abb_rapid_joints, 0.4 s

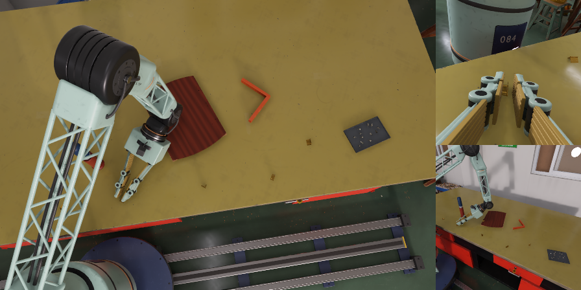R joints 35 52 119 7 69 -4, 351 -180 32, -65 58 -49, 63 77 8, 15. Torso joints 25. Base. Camera 107 -487 1235, 30 -4 -95, -14 -99 -1
MoveAbsJ [34.9,52.1,118.9,6.7,69.3,-4.0], vmax, fine, tool0;
g_MoveTo 15.4;
Set_torso [25.1];
Set_base [0.0,0.0,0.0];

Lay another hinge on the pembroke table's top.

MoveAbsJ [34.8,52.0,119.3,6.8,68.6,-4.0], vmax, fine, tool0;
